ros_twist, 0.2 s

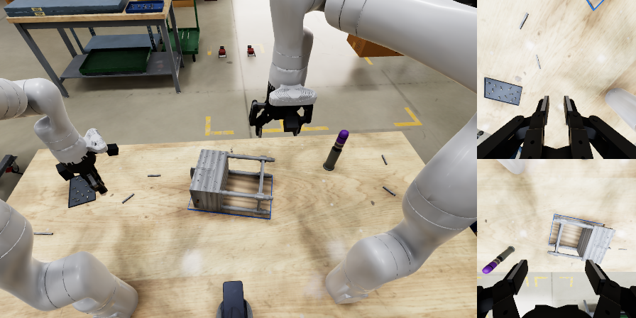R 351 -135 392, 0 0 -100, 0 100 0, 85. L 341 384 218, -1 0 -100, -82 -57 1, 24. Camera -84 -5 821, 63 -4 -77, -7 -100 0

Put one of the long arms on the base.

right_twist: {linear: {x: 0.000, y: 0.000, z: 0.000}, angular: {x: 0.00, y: 0.00, z: 0.00}}
right_gripper: {position: 0.085}
left_twist: {linear: {x: -0.051, y: 0.144, z: -0.068}, angular: {x: -0.02, y: -0.03, z: 1.46}}
left_gripper: {position: 0.023}
